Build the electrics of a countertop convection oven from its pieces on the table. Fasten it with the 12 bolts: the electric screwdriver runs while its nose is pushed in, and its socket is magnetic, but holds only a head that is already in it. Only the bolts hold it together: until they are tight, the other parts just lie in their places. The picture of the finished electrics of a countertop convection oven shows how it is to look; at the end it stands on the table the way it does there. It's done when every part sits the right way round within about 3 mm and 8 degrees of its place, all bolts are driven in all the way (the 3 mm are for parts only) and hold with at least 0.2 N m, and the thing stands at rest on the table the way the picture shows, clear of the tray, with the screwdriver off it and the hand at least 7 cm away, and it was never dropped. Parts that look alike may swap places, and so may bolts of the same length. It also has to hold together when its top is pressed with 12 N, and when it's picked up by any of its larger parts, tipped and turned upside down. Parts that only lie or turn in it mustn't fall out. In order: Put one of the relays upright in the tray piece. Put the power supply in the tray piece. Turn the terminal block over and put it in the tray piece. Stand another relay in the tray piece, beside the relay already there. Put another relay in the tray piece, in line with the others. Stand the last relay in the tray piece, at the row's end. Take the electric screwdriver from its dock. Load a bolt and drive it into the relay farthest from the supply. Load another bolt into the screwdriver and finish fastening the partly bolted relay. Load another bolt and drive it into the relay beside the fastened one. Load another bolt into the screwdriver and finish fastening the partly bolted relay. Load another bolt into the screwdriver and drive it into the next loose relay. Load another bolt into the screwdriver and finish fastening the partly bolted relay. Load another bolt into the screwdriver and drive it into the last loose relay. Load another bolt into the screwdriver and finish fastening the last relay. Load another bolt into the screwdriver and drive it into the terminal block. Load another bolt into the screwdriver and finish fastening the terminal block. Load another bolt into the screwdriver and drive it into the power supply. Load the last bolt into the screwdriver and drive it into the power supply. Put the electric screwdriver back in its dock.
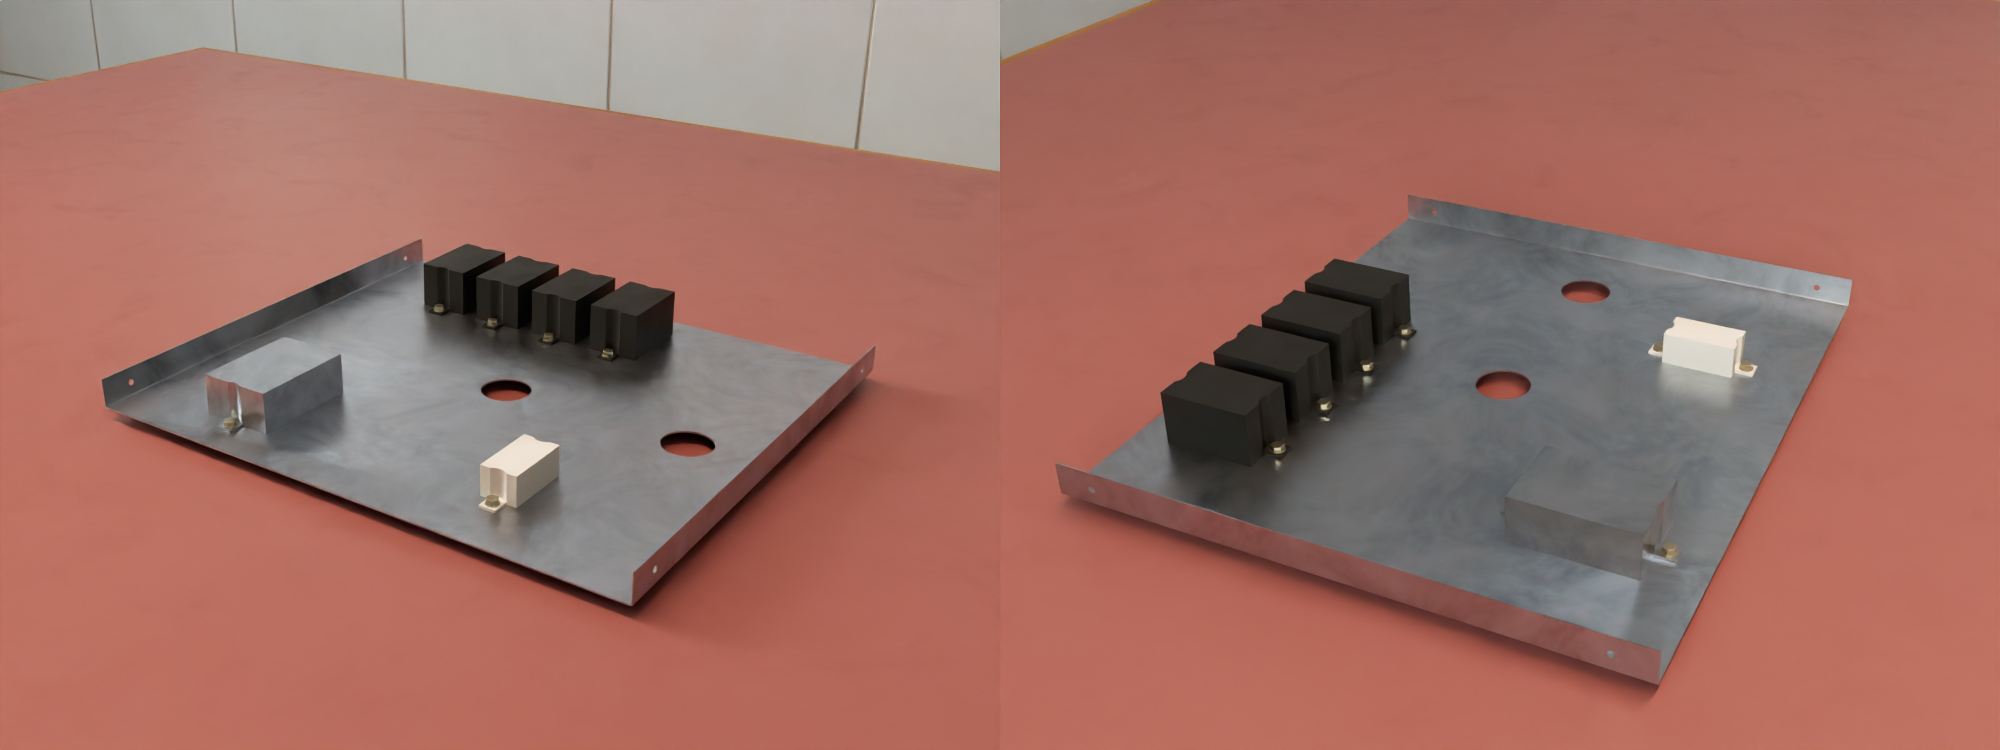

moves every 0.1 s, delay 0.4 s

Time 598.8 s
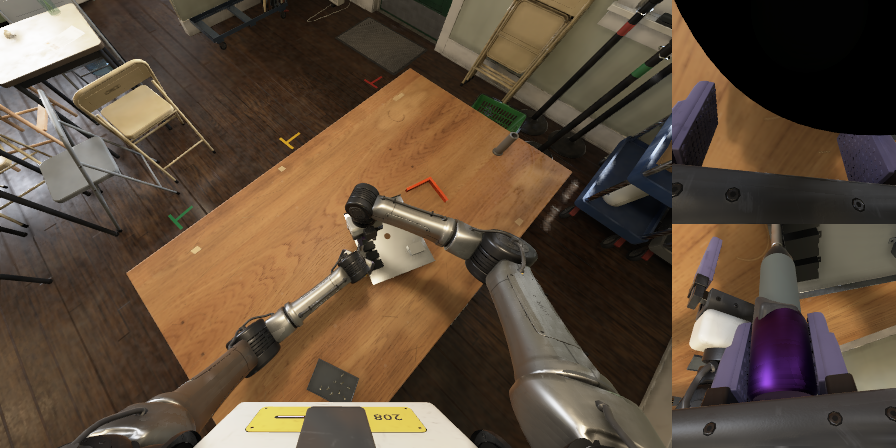C569 R525674304516596477593494537036e589621275 L520708293515594531591500458094e450657228 E500569

hold
hold
hold
hold
hold
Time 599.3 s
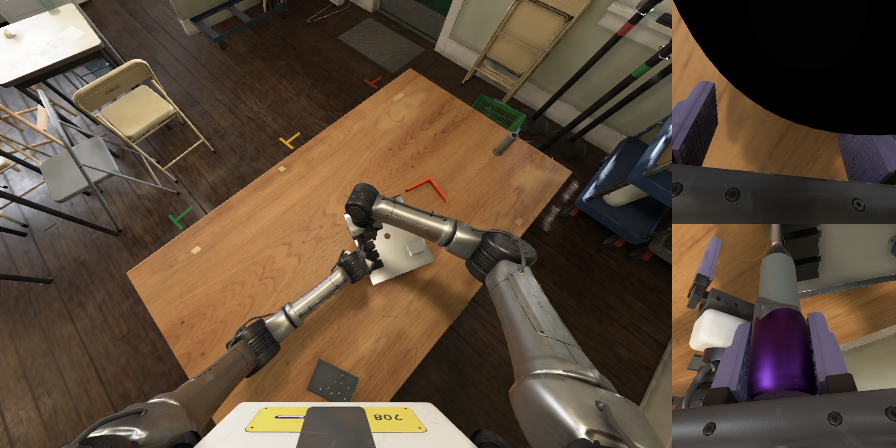C569 R525674304516596477593494537036e589621275 L520708293515594531591500458094e450657228 E500569

hold
R500501500
hold
hold
hold
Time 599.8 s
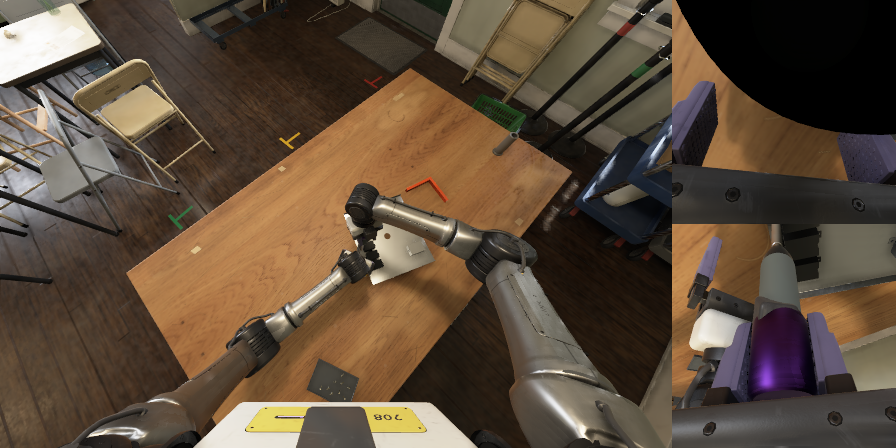C569 R525674304515596477593494537036e589621275 L520708293515594531591500458094e450657228 E500569

hold
hold
hold
hold
hold
